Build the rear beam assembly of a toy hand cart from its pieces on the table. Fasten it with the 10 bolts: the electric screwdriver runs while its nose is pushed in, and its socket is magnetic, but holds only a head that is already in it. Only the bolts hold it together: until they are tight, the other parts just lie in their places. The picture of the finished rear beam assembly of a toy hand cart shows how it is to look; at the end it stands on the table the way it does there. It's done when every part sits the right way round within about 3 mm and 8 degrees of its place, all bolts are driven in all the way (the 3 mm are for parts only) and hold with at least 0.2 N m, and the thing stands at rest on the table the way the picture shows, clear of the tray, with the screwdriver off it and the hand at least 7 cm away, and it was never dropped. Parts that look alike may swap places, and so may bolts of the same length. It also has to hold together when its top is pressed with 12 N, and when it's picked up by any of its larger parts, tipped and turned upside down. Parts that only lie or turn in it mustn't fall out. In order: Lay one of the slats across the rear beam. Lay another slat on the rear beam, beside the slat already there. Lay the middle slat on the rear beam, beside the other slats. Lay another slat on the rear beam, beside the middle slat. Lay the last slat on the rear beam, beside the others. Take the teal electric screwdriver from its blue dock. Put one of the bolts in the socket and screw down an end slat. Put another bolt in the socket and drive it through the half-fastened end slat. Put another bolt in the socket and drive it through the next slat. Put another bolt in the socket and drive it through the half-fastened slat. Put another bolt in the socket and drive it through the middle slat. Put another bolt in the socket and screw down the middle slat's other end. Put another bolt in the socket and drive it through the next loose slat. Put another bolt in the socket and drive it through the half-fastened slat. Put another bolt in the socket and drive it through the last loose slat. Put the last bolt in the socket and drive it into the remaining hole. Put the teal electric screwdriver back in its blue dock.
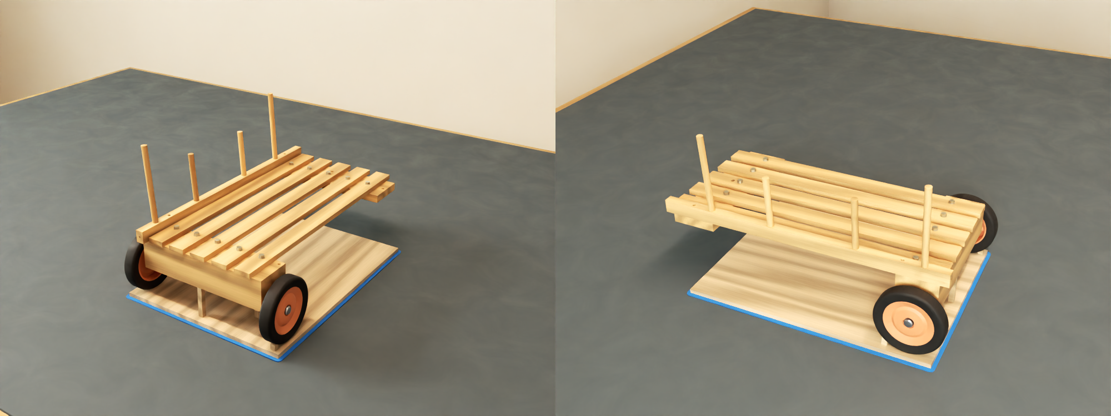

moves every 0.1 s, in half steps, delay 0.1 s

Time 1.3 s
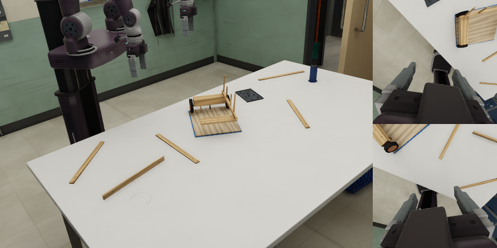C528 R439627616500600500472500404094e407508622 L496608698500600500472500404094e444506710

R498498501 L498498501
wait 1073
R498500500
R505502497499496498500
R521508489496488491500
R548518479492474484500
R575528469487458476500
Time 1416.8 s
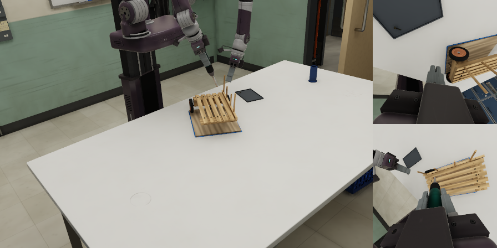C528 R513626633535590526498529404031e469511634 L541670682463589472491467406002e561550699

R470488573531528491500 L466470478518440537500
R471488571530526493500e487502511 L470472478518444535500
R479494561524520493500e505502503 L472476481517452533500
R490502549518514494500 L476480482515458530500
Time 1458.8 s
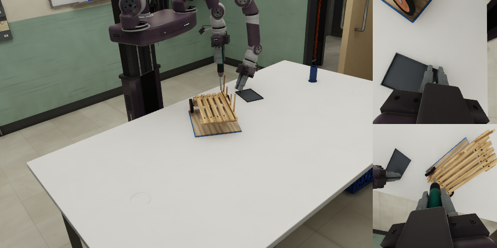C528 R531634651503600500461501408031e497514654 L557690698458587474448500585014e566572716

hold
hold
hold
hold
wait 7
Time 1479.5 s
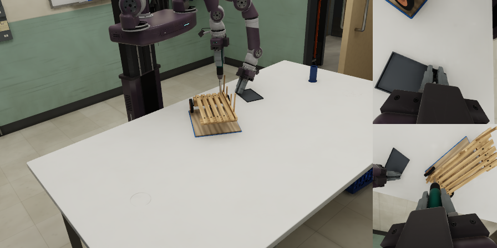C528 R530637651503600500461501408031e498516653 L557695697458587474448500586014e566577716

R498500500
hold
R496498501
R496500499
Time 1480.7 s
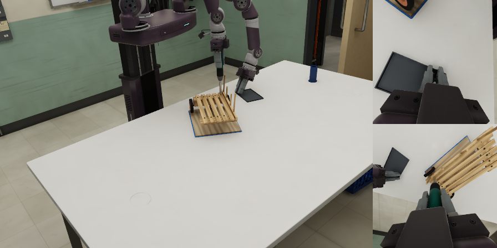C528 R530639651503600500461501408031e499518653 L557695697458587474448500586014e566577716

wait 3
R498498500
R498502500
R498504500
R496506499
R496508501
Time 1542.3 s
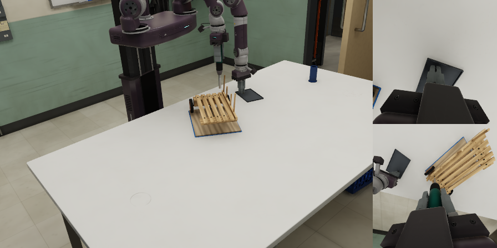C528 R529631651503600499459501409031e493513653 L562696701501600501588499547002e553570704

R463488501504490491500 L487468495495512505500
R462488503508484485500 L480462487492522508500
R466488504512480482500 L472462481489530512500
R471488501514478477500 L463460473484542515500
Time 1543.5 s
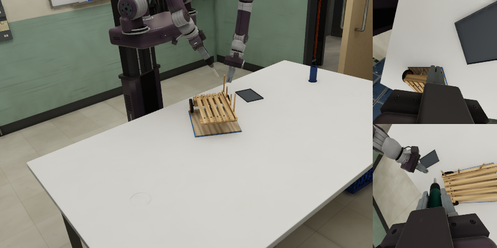C528 R514625653545583533513530406031e461515647 L542672684467591473589520459002e562551699

R461486507503484478500 L451452464457550506500
R465492510503490486500e498500483 L455456467460542505500
R477502511502494492500 L463466473467534502500
R491510510e513510491 L476476480475524502500
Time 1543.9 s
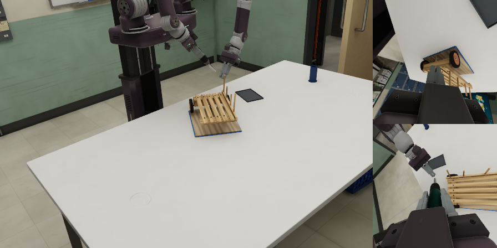C528 R507623655553575540526530408031e458514643 L533663676454580462570507429002e561548698

R502514509 L484486488485516503500
R506510508e518508494 L491492494492508500500
R502506507
hold
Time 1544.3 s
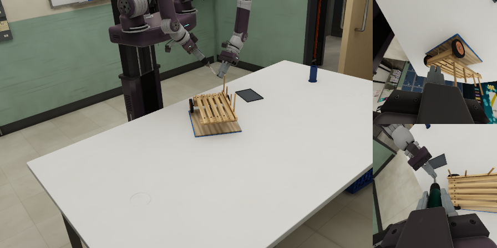C528 R508626656553575540527530409031e461516642 L530661674449576460562500422002e561548697

hold
hold
hold
hold
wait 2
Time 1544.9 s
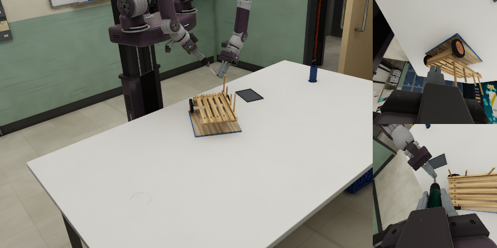C528 R508627657553575540527530409031e462517642 L530661674450576459562499422002e561548697

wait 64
L496496501
L491496502
L491494502500502502500
L492492500
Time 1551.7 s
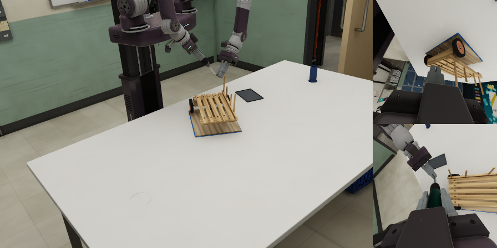C528 R508627657553575540527530409031e462517642 L529661674449576460562499422002e561547697

L492492498
L493490496
hold
L496494499
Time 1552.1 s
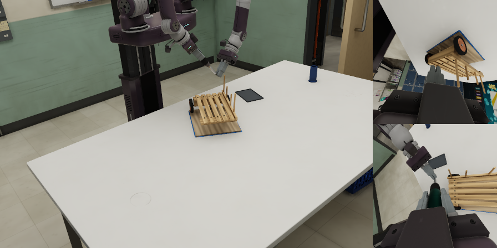C528 R508627657553575540527530409031e462517642 L528659673449576460561500421002e560546696

L496496499
hold
L498496500
L498496500
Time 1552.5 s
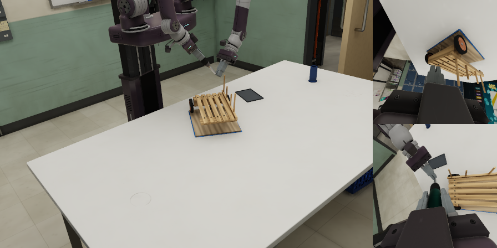C528 R508627657553575540527530409031e462517642 L528659673449576460561500421002e560546696

L496496499
R498498501
hold
hold
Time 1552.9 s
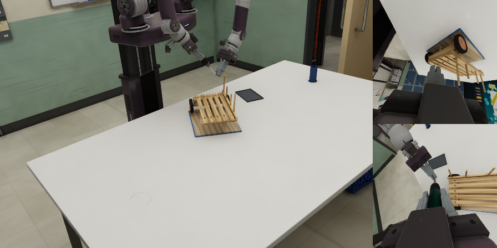C528 R508627657553575540527530409031e462517642 L528658673449576460561500421002e559545695

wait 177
L498498501500500500514
L498500500500500498508
hold
L498498501
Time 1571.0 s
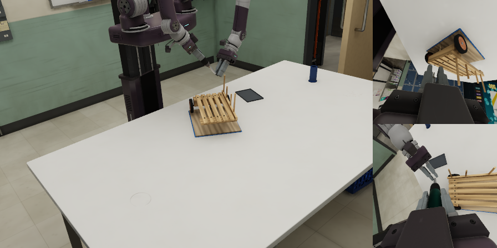C528 R508627657553575540527530409031e462517642 L528658673449576460561500421010e559545695

hold
R496494499
R495490497e503492495
R491482494
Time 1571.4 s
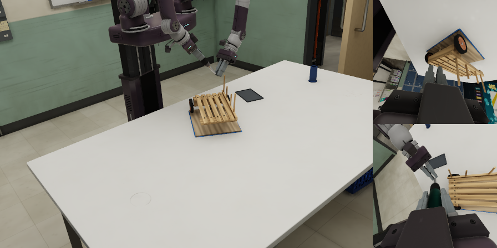C528 R508626657553575540527530409031e461517642 L528658673449576460562500421010e559545695

R487474493e502474490
R491462487498500501500e505460489 L501500502
R499452477497500505500 L506498508500500500500
R511456462494500509500 L519498517
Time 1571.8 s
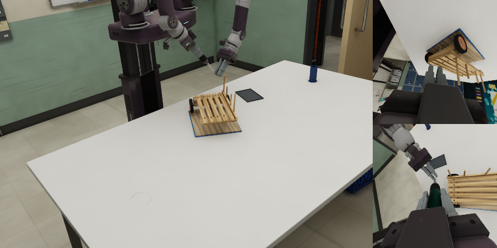C528 R506621655553575540527529408031e462511640 L528658673449576460561500421010e560545695

R523464446489500514500 L530494528
R533478430486500517500 L537486535
R540490417483500521500 L541478543e513480550
R545498408480502522500e546492470 L542470547
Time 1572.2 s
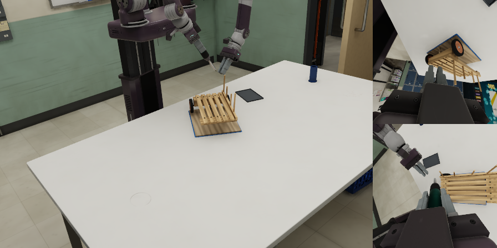C528 R510614646546582535525526407031e464502638 L533657677449576460561500421010e564544701

R546500404480502524500 L541464551
R543500405478502524500e546508472 L534468547
R543500405478500524500e543516475 L530472540
R545498406478500522500 L519478531e497484528
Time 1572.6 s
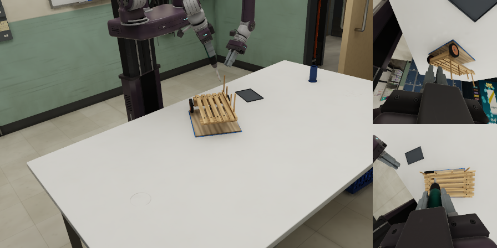C528 R520615624528593522521516404031e474501631 L543651688449576459562499421010e566538713

R543500405478500522500e545532476 L511484521
R540510411481502520500 L504492509
R536520420481502518500
R528536443487500513500
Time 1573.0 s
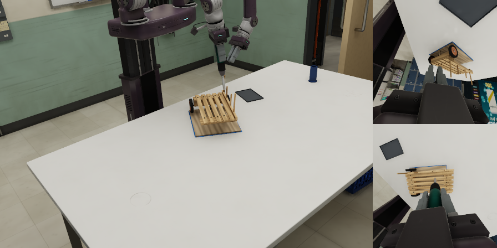C528 R529616605511599508519506402031e483507625 L546648693449576460562500421010e566535718

R520552466490500508500
R514556483
R510554492
R507540498498500500500
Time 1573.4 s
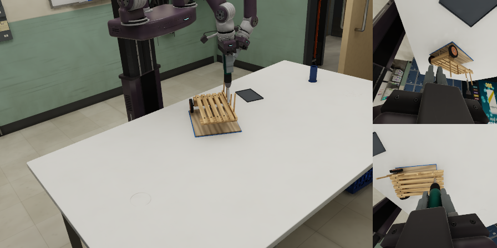C528 R534627596504600501518501402031e491519621 L546648692449576460562500421010e566535718

R506524499
R506510501
R504504501
hold
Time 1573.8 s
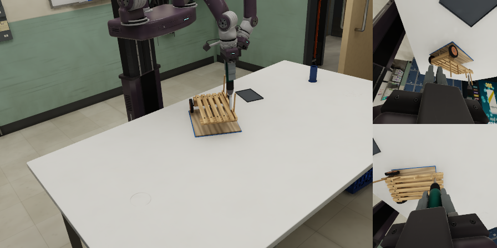C528 R536633595504600501519500402031e494524620 L546648692449576460562500421010e566535718

hold
R498496501
hold
hold
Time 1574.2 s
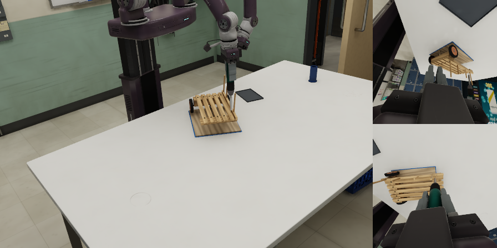C528 R536634595504600500519500402031e494525620 L546648692449576460561500421010e566535718

hold
hold
hold
hold
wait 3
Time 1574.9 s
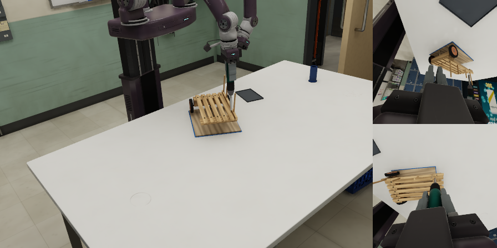C528 R536634595504600501519500402031e494525620 L546648692449576460561500421010e566535718

hold
hold
hold
hold
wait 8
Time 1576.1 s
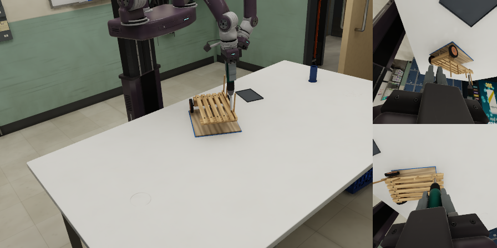C528 R536634595504600501519500402031e494525620 L546648692449576460561500421010e566535718

hold
hold
hold
hold
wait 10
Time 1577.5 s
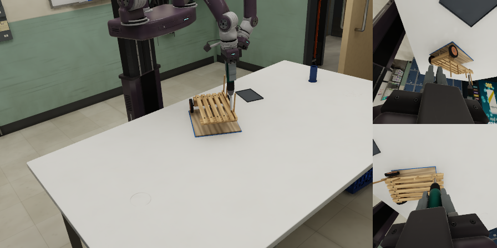C528 R536634595504600501519500402031e494525620 L546648692449576460561500421010e566535718

hold
hold
hold
hold
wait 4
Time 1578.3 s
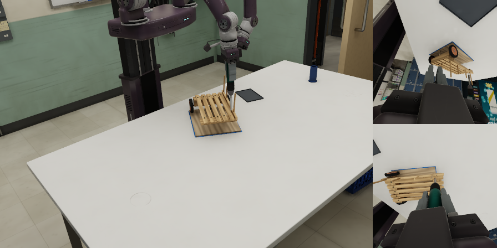C528 R536634595504600501519500402031e494525620 L546648692449576460561500421010e566535718

hold
R494500501
R492502500
R492504500
R496504499
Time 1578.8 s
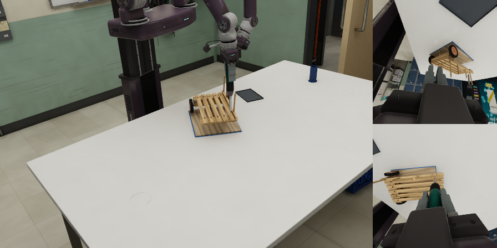C528 R536635595504600501519500402031e494525620 L546648692449576460561500421010e566535718

R496504501
R498502501
R498502501
hold
